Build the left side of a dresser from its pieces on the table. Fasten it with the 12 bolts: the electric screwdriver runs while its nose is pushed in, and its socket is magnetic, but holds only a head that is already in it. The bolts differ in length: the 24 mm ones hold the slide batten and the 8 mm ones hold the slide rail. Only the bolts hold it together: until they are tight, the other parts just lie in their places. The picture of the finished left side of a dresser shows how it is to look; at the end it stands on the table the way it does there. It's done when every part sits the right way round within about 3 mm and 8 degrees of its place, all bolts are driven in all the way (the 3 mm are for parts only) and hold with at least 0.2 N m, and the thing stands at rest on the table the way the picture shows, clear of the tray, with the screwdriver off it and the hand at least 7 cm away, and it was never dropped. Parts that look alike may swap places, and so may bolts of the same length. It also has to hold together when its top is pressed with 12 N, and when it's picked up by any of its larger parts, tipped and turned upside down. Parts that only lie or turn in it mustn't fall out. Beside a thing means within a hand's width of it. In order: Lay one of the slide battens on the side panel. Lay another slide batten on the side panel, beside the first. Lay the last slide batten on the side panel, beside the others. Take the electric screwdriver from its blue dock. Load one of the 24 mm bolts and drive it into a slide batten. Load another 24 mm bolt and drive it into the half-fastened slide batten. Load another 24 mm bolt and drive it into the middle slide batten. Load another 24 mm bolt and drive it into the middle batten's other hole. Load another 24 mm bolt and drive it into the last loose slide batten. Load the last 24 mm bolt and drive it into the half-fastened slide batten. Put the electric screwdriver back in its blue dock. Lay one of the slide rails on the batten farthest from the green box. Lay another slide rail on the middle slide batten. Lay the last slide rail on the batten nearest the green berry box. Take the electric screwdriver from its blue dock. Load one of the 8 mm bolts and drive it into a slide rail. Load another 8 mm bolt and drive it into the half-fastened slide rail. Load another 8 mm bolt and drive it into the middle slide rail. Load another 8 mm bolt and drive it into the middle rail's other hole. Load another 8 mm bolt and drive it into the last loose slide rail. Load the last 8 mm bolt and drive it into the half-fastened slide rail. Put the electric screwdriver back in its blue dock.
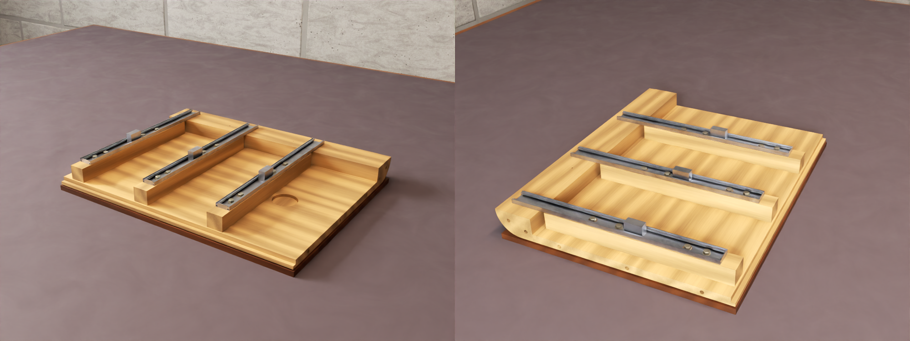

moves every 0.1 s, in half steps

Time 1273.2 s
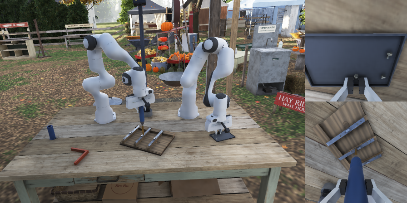C523 R474645560501600500414501449032e400537634 L606699566500600500405499468009e609552620

hold
hold
hold
hold
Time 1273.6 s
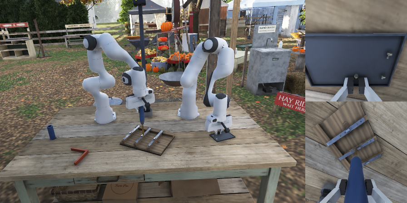C523 R474645560501600500414501449032e400537634 L606699566500600500405499468009e609552620

hold
hold
hold
hold
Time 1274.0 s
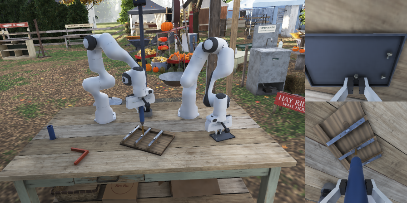C523 R474645560501600500414501449032e400537634 L606699566500600500405499468009e609552620

hold
hold
hold
hold
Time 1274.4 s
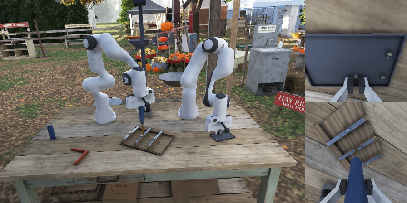C523 R474645560501600500414501449032e400537634 L606699566500600500405499468009e609552620

hold
hold
hold
hold
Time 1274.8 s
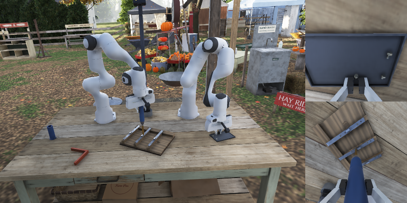C523 R474645560501600500414501449032e400537634 L606699566500600500405499468009e609552620

hold
hold
hold
hold
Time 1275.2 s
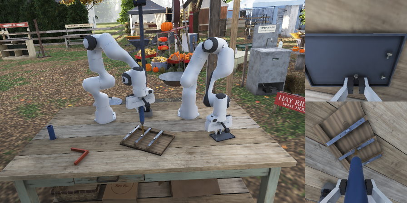C523 R474645560501600500414501449032e400537634 L606699566500600500405499468009e609552620

hold
hold
hold
hold
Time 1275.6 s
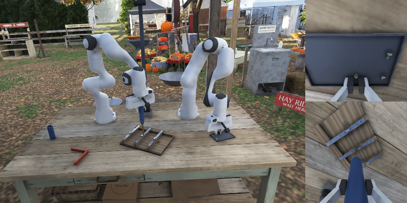C523 R474645560501600500414501449032e400537634 L606699566500600500405499468009e609552620

hold
hold
hold
hold
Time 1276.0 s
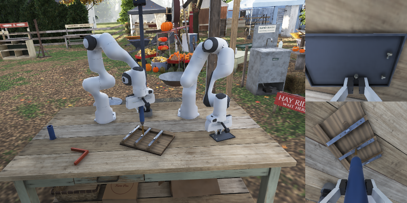C523 R474645560501600500414501449032e400537634 L606699566500600500405499468009e609552620

hold
hold
hold
hold
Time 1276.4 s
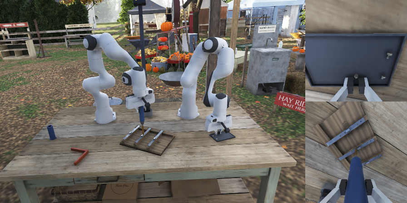C523 R474645560501600500414501449032e400537634 L606699566500600500405499468009e609552620

hold
hold
hold
hold
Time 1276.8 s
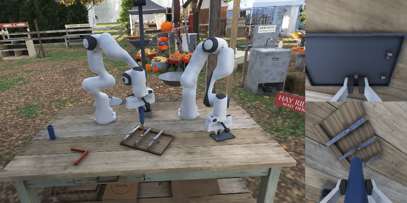C523 R474645560501600500414501449032e400537634 L606699566500600500405499468009e609552620

hold
hold
hold
hold
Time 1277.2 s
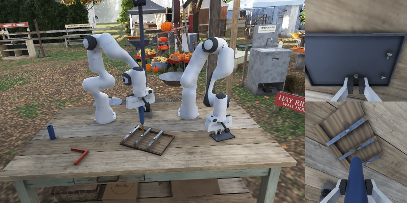C523 R474645560501600500414501449032e400537634 L606699566500600500405499468009e609552620

R500504500 L500500500500500500491
R500508500
hold
R500508502
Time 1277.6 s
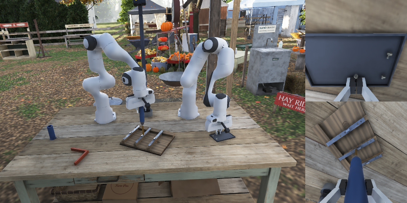C523 R474646560501600500414501449032e400537634 L606699566500600500405499468002e609552620

hold
R498506502
R498506500 L500494500
R500506500 L500482500
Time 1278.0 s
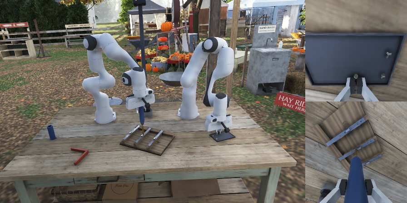C523 R474646560501600500414501449032e400537634 L606698567499600500405499469002e609552620

L493466493504488502500
R498506502 L479456488509470505500
R498508502 L464456484515454508500e461472524
L456462479521446508500
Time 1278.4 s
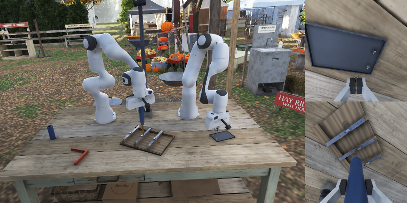C523 R474646560501600500414501449032e400537634 L601690564494600507416499445002e602546625

R500506500 L452472476525444511500
L453478475525444509500
L454482477528442505500
R498508500 L456484477530444503500
